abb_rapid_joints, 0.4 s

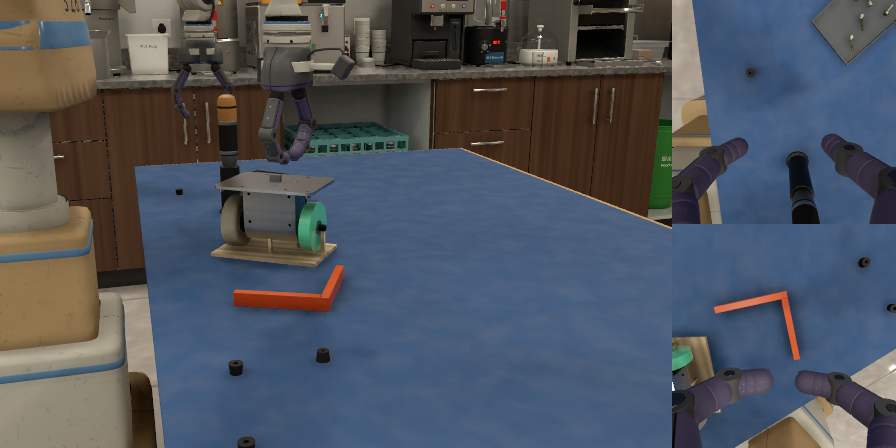R joints 115 35 -123 114 -65 11 -65, 362 -266 957, -1 0 -100, -64 -77 0, 15, tips 0 -16 130, 0 16 131. L joints 123 59 -132 119 -70 7 -31, 322 392 949, 0 0 -100, 100 6 0, 59, tips 0 39 146, 0 -37 147. Torso joints 535. Base. Camera 167 -1175 1139, 26 93 -27, 96 -27 0
T_ROB_R: MoveAbsJ [115.4,34.7,-123.1,113.7,-65.1,11.2,-64.7], vmax, fine, tool0;
T_ROB_R: g_MoveTo 14.9;
T_ROB_R: Set_thumb [0.0,-15.8,129.9];
T_ROB_R: Set_index [0.0,15.7,130.5];
T_ROB_L: MoveAbsJ [122.5,59.2,-132.0,119.4,-70.4,6.6,-31.2], vmax, fine, tool0;
T_ROB_L: g_MoveTo 59.2;
T_ROB_L: Set_thumb [0.0,38.7,146.3];
T_ROB_L: Set_index [0.0,-37.1,146.7];
Set_torso [534.7];
Set_base [0.0,0.0,0.0];

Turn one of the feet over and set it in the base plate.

T_ROB_R: MoveAbsJ [115.7,34.5,-122.9,113.7,-65.4,11.6,-64.5], vmax, fine, tool0;
T_ROB_R: g_MoveTo 14.7;
T_ROB_R: Set_thumb [0.0,-15.4,130.0];
T_ROB_R: Set_index [0.0,14.9,130.5];
T_ROB_L: MoveAbsJ [104.3,69.1,-128.0,117.8,-65.3,-7.5,-40.3], vmax, fine, tool0;
T_ROB_L: g_MoveTo 38.8;
T_ROB_L: Set_thumb [0.0,30.1,145.4];
T_ROB_L: Set_index [0.0,-27.1,145.7];
Set_torso [532.2];
Set_base [0.0,-0.1,0.0];
